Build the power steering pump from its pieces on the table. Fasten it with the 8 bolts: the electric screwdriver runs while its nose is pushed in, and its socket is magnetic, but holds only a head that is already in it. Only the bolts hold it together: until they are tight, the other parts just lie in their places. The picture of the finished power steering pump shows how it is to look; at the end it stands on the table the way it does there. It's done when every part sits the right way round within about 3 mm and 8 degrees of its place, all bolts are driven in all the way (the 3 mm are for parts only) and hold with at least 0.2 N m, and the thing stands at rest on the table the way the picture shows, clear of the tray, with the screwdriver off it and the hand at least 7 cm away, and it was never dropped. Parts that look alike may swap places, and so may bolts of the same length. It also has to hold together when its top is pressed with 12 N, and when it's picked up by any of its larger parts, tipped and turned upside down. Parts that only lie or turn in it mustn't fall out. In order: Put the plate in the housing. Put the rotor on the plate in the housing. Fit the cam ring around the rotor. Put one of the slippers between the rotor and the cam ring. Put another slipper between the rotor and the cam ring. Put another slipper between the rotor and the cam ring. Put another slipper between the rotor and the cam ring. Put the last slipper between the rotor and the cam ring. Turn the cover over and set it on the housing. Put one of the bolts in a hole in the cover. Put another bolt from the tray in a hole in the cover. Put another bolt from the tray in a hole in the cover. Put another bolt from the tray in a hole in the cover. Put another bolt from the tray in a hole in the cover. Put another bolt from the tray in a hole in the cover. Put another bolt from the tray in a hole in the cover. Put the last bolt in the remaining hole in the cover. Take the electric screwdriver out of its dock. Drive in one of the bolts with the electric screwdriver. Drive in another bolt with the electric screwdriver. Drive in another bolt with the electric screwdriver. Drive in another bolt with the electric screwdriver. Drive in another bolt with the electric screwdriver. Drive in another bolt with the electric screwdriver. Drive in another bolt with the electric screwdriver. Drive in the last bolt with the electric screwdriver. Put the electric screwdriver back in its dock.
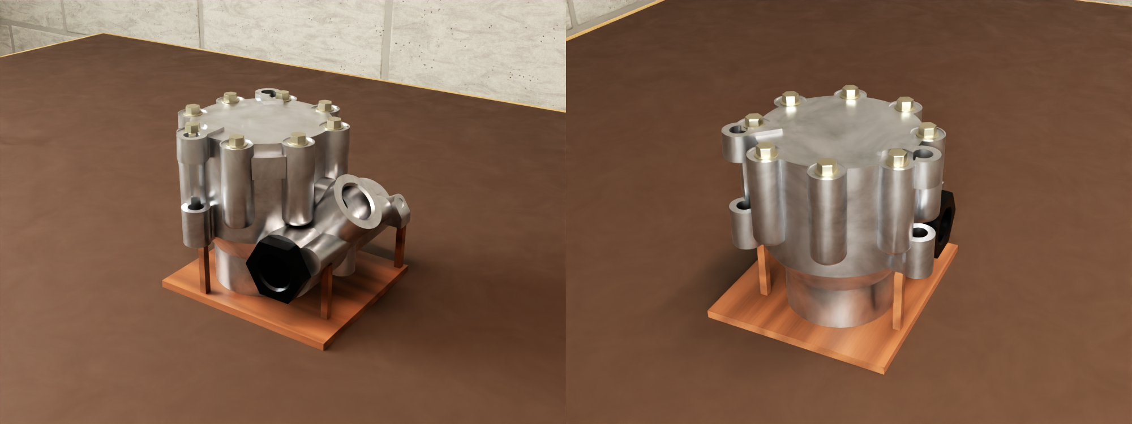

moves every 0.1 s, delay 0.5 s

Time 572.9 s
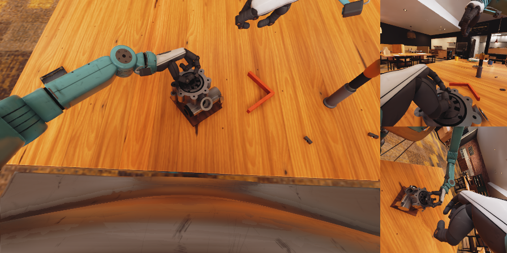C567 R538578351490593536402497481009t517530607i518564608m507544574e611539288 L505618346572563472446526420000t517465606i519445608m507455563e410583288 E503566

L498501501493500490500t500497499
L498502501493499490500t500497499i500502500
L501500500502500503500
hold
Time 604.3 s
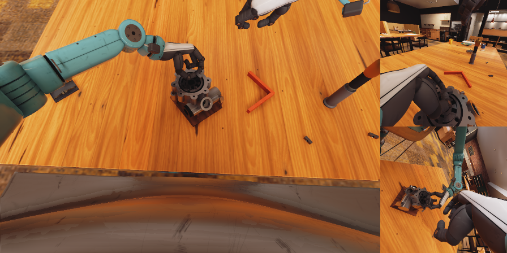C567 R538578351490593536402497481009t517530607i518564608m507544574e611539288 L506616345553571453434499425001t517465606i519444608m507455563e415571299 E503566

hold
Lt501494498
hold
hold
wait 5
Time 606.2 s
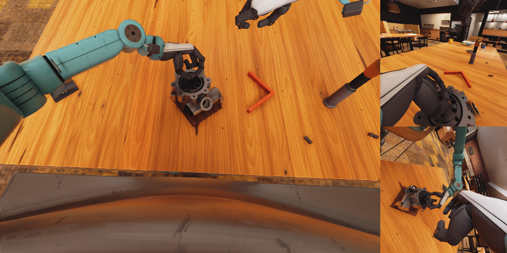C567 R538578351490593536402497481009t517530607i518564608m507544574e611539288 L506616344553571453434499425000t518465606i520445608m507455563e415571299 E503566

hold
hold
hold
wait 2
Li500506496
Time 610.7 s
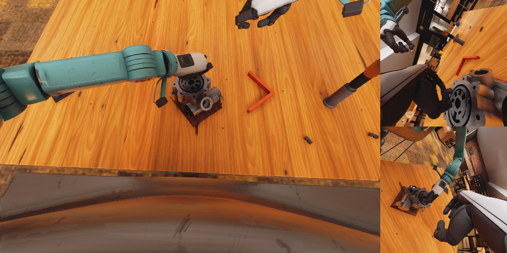C567 R538578351490593536402497481009t517530607i518564608m507544574e611539288 L507615345518589541409531472001t518465606i519445608m507455563e408569297 E503566

hold
hold
hold
hold
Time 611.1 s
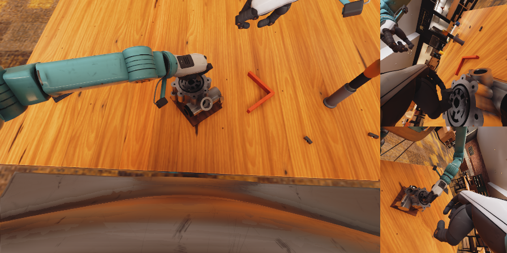C567 R538578351490593536402497481009t517530607i518564608m507544574e611539288 L507616345518589541409531472001t518465606i519445608m507455563e408570297 E503566

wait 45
L500501500501500500500
L499503500501501501500
L499504500501501501500
L499504501501501501500
L500504501
L500502501
L499501501
L499501502
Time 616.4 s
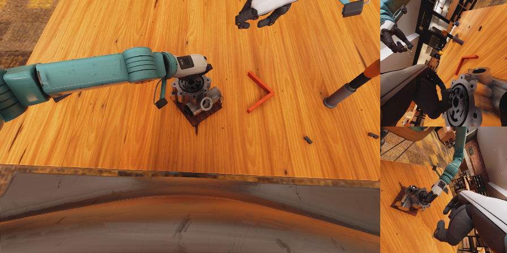C567 R538578351490593536402497481009t517530607i518564608m507544574e611539288 L506616346518589542409531473001t518465606i519445608m507455563e408570296 E503566

hold
L500500501502500500500
L500500500504500501500
L500500498506500502500
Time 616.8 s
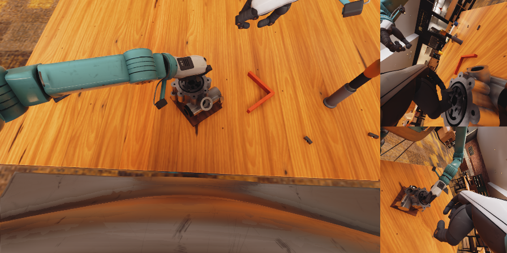C567 R538578351490593536402497481009t517530607i518564608m507544574e611539288 L506617346518589542409531474001t518465606i519445608m507455563e408570296 E503566

L501499498509500502500
L501499498511500502500
L501500497512501503500
L501500497512502503500
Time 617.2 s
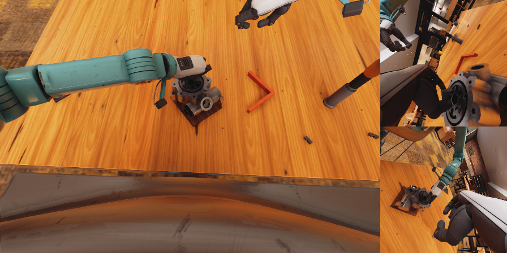C567 R538578351490593536402497481009t517530607i518564608m507544574e611539288 L506618347517588544408531474001t518465606i519445608m507455563e408570296 E503566

L501500497512503504500t501496498
L501500498511503505500
L501501498509502505500
L501502498508500504500e503503498
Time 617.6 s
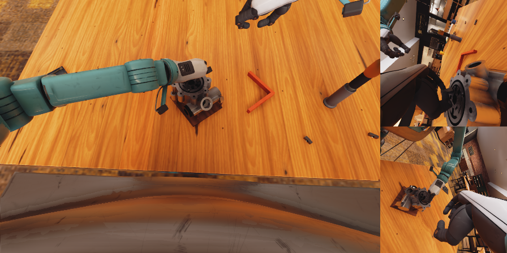C567 R538578351490593536402497481009t517530607i518564608m507544574e611539288 L506617346515582555407531478001t518465606i519445608m507455563e408574294 E503566

L501501499506498504500
L501500499504497504500
L501501499503496504500
L501501499503496503500
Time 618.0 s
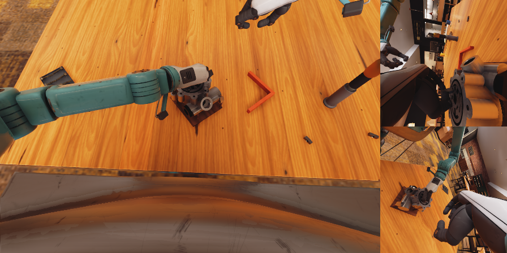C567 R538578351490593536402497481009t517530607i518564608m507544574e611539288 L506617346512573567405528487001t518465606i519445608m507455563e408578291 E503566

L501500499503496503500
L501500499502497504500
L502501500500500506500
L502501500498502506500
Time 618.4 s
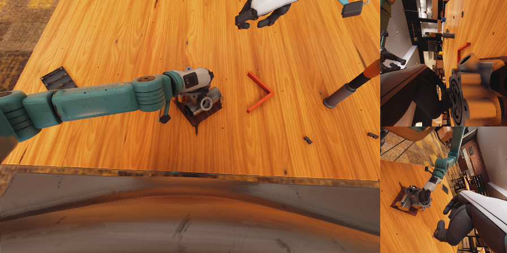C567 R538578351490593536402497481009t517530607i518564608m507544574e611539288 L507617345506568573404524486001t519465606i519445608m507455563e410580290 E503566

L501501500496503505500
L500500500497503504500
L500500500
hold
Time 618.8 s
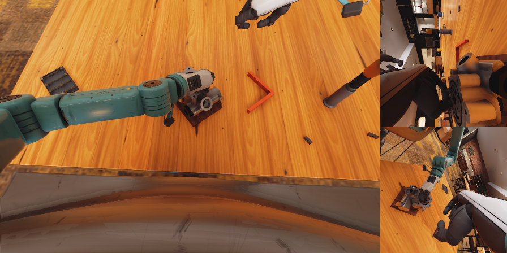C567 R538578351490593536402497481009t517530607i518564608m507544574e611539288 L507617345499566575403519483001t519465606i519445608m507455563e413582290 E503566

hold
hold
hold
hold
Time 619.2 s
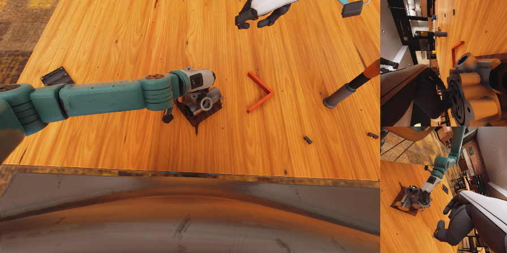C567 R538578351490593536402497481009t517530607i518564608m507544574e611539288 L507618345498568573402512486001t519465606i519445608m507455563e414579293 E503566

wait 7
Lt500497499
hold
hold
Lt500496498
hold
hold
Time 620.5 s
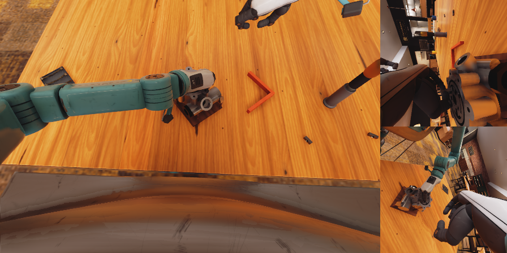C567 R538578351490593536402497481009t517530607i518564608m507544574e611539288 L507618345498568573402512486001t519465606i519445608m507455563e414578294 E503566

hold
hold
hold
hold
hold
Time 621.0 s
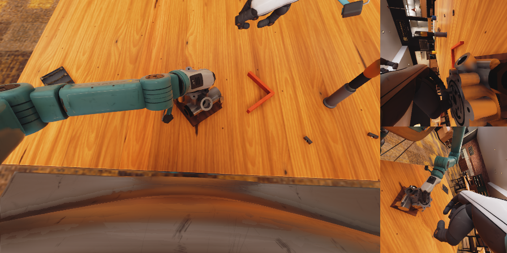C567 R538578351490593536402497481009t517530607i518564608m507544574e611539288 L507618345498568573402512486001t518465606i519445608m507455563e414578294 E503566

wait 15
L500500500500500501500
L501501500499500503500
L502502500499500504500
L502503500499501505500
L501504500500501504500
L500503500500500502500
L500503500t500498499i500502499
Lt499500500i500501500
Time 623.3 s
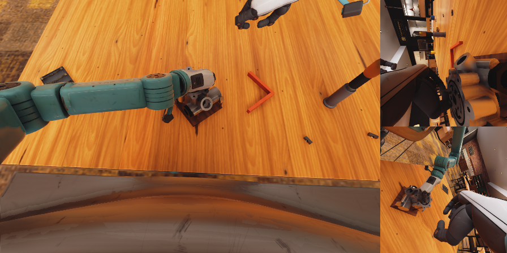C567 R538578351490593536402497481009t517530607i518564608m507544574e611539288 L507618345496569573401509486001t518465606i519445608m507455563e414578294 E503566

Lt500501500i500499500
Lt500502500i500498500
Lt501503501i500497500
Lt501504501i500497499
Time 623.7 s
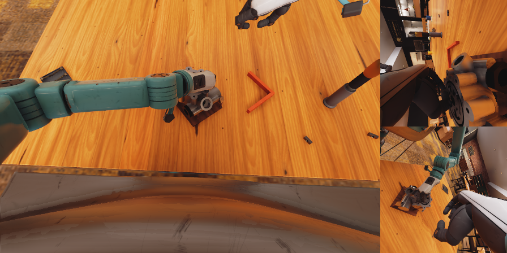C567 R538578351490593536402497481009t517530607i518564608m507544574e611539288 L508619345493569572401504486001t518465606i519445608m507455563e416577295 E503566

Lt500504500i499493500m500501504
Lt499502499i499494500m500502507
Lm500502507
Lm500500506
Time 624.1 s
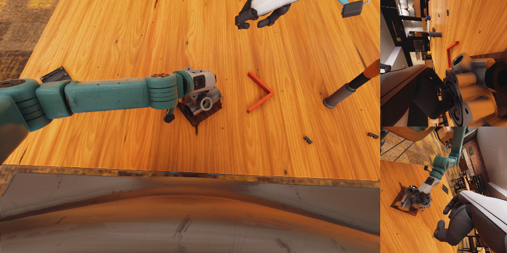C567 R538578351490593536402497481009t517530607i518564608m507544574e611539288 L508620345493569572401504486003t518467607i519443608m507455563e416577295 E503566

Lm500499505
hold
hold
hold
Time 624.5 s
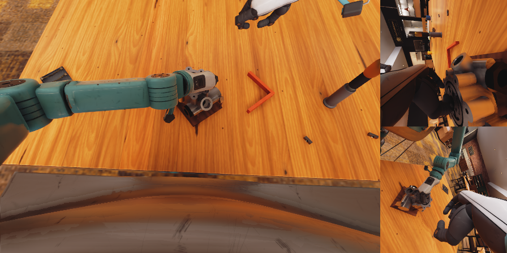C567 R538578351490593536402497481009t517530607i518564608m507544574e611539288 L508620345493569572401504486010t518471607i518436608m507457568e416577295 E503566

hold
hold
hold
hold
hold
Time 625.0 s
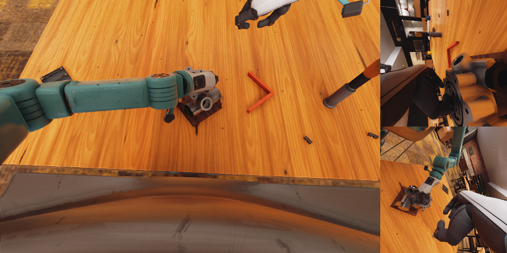C567 R538578351490593536402497481009t517530607i518564608m507544574e611539288 L508620345493569572401504486010t517471606i518435608m507456574e416577295 E503566

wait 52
L500499500
L500497500
L500493500
L500486500
L500478501
L500468501
L500461501
L500456500
L500455500
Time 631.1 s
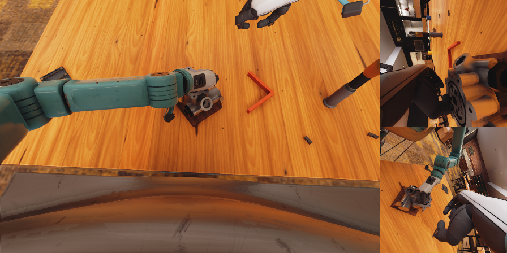C567 R538578351490593536402497481009t517530607i518564608m507544574e611539288 L508618345493569572401504486010t517471606i518435608m507456574e416577296 E503566

L500461500
L500469500e501480510
L500478500
L500486500
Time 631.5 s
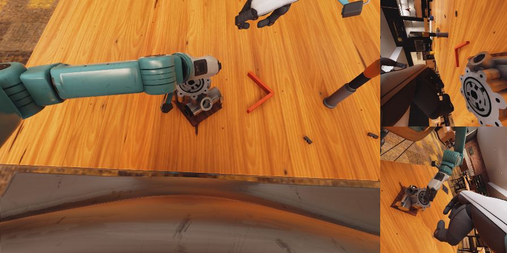C567 R538578351490593536402497481009t517530607i518564608m507544574e611539288 L508604345493569572401505486010t517471606i518435608m507456574e415571299 E503566

L500493500
hold
hold
hold
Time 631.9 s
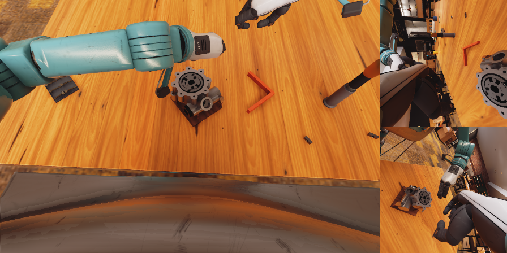C567 R538578351490593536402497481009t517530607i518564608m507544574e611539288 L508588345493569572401505486010t517471606i518435608m507456574e415563304 E503566

hold
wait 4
B500499500
B500494500
B500485500
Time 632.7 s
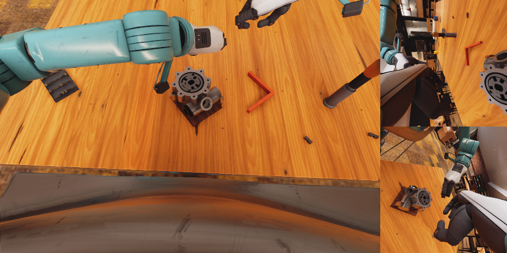C567 R538578351490593536402497481009t517530607i518564608m507544574e611539288 L508586345493569572401505486010t517471606i518435608m507456574e415560305 E503566

B500476500
B500467500
B500460500
B501453500
B501447500
B500441500
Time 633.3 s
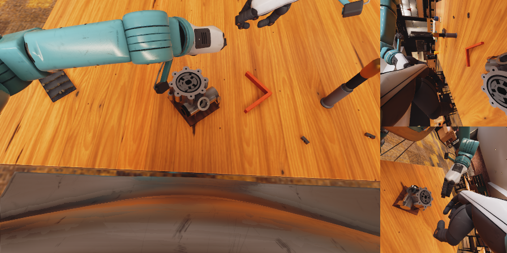C567 R540578351490593536402497481009t517530607i518564608m507544574e612539288 L509586345493569572401505486010t517471606i518435608m507456574e416560305 E503566

B500437499
B500433499
B501431500
B501430500
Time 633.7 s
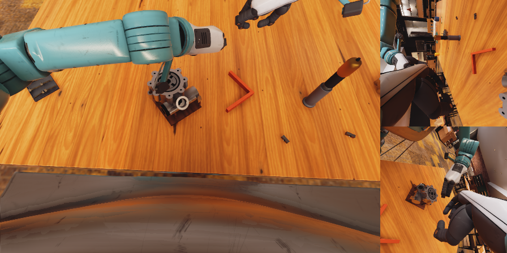C567 R542576349490593535402497480009t517530607i518564608m507544574e613537286 L511584342492569572401505485010t517471606i518435608m507456574e417558301 E503566

B500431500
B500432500
B501434500
B501437500
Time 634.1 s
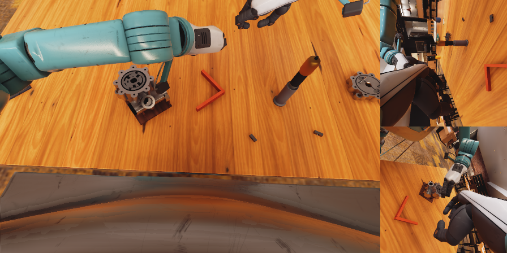C567 R542578352490593535402497480009t517530607i518564608m507544574e612539289 L511586345492569572401505485010t517471606i518435608m507456574e416560304 E503566

B500442500
B500447499
B500453499
B500461500
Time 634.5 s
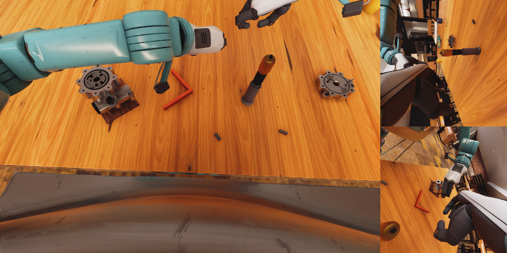C566 R540577352490593535402497480009t517530607i518564608m507544574e610538289 L509584345492569572401505485010t517471606i518435608m507456574e414559304 E503566

B500469500
B500476500
B500485500
B500494500
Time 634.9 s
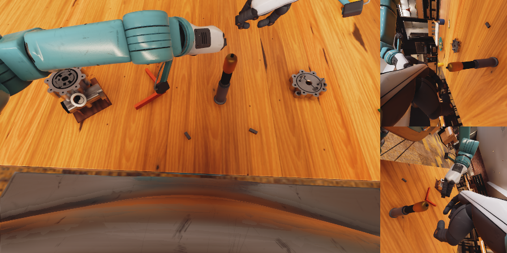C567 R538574351490593536402497481009t517530607i518564608m507544574e609535288 L508582345493569572401504486010t517471606i518435608m507456574e413557305 E503566

hold
hold
hold
hold
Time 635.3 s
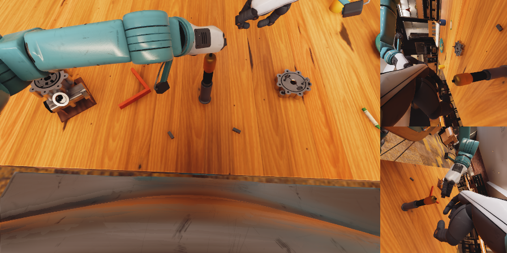C567 R538577350490593536402496481009t517530607i518564608m507544574e611538287 L508585344493569572401504486010t517471606i518435608m507456574e415559303 E503566

hold
hold
hold
hold
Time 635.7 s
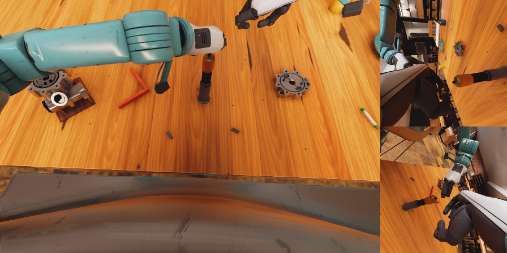C566 R536572351490593536402497482009t517530607i518564608m507544574e609533287 L505579345493569572401505486010t517471606i518435608m507456574e413554305 E503566

hold
hold
hold
hold
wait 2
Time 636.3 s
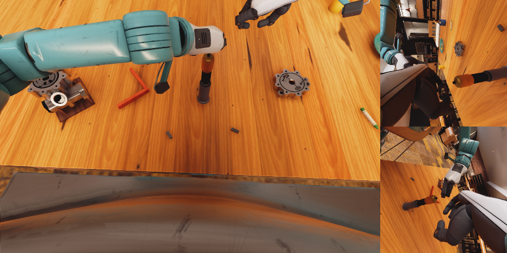C566 R536572351490593536402497482009t517530607i518564608m507544574e609533287 L505579345493569572401505486010t517471606i518435608m507456574e413554305 E503566

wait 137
R501500500
R505500500 L501497499498499500500
R511500499 L503494496496498499500
R521500499 L507491493494497499500
R529500499 L511488490492495498500
R538500498 L516486486488493497500
R543500498 L519486483485492497500
R541501497 L521489480484491497500
R534500498e511497487 L522494479484491496500
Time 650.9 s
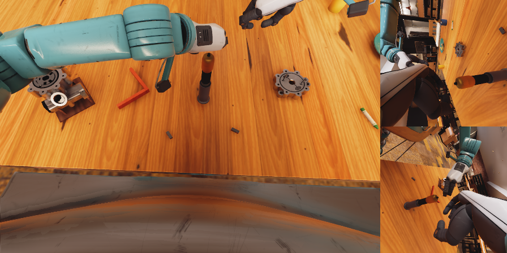C566 R539572351490593536402497482009t517530607i518564608m507544574e610533286 L506578344492572569401505484010t517471606i518435608m507456574e414553306 E503566

R524500499 L522500478484491494500
R515499500 L521506479484491494500
R507500500 L520512481484491494500
L519518482485491493500
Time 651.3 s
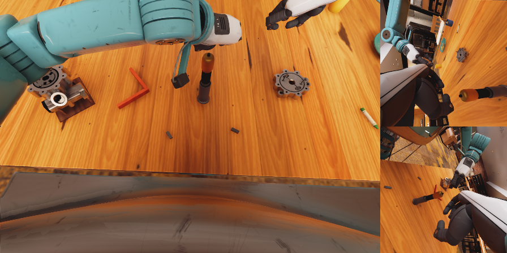C566 R555572350490593536402496482009t517530607i518564608m507544574e616534280 L513573337489583554404505474010t517471606i518435608m507456574e423551309 E503566

L516523484485491492500
L514526486485491492500t500501500i500499500
L512528488485490491500
L511530489486491491500e499524486
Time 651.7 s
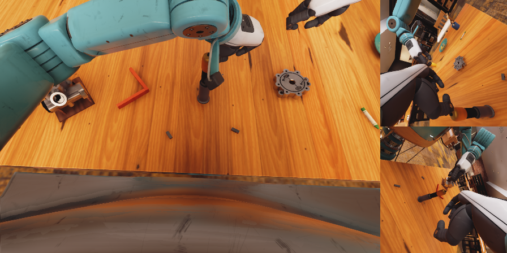C566 R564571349490593536402496482009t517530607i518564608m507544574e619533275 L522574327490594532408504460010t517471606i518435608m507456574e435552310 E503566

L509532491486491490500
L507533493487491490500
L506534494487491489500
L505534495487491489500
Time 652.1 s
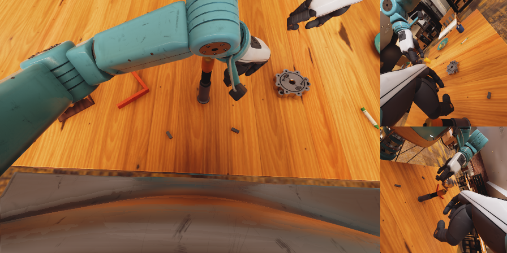C566 R564571349490593536402497482009t517530607i518564608m507544574e620533275 L529584320498600509415503447011t517471606i518435608m507456574e440561306 E503566

L504535496487491489500
L503535496488491488500
L502536496489491487500
L501536496489490487500
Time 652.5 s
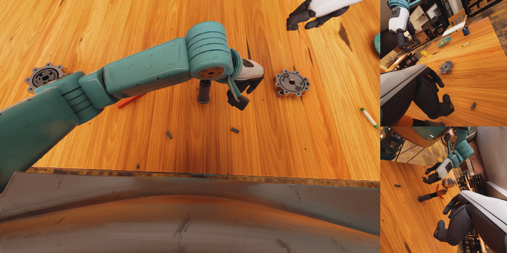C566 R564572349490593536402497482009t517530607i518564608m507544574e619533275 L533598315512599490423503436012t517472606i518434608m507456574e439572300 E503566

L501536496489490487500
L501535497490491487500
L500534498491492488500
L500531499493493490500e497508485
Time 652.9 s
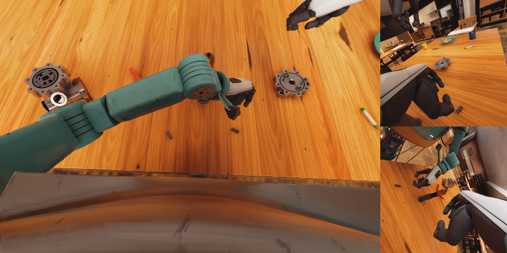C566 R564572349490593536402497482009t517530607i518564608m507544574e619533275 L535612313531592474433502426012t518472606i518434608m507456574e435583290 E503566

L500526499495495493500
L500521499496496495500
L500515499498498497500
L500508499499499498500
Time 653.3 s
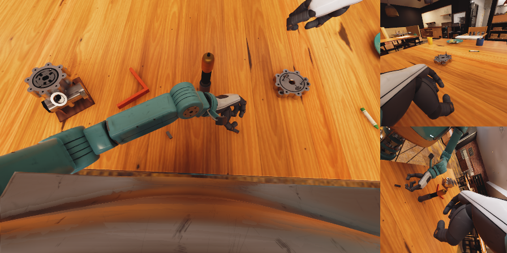C566 R564572349490593536402497482009t517530607i518564608m507544574e619533275 L537627311550579466443501418012t518472606i518434608m507456574e432591279 E503566

L501503500
hold
hold
hold
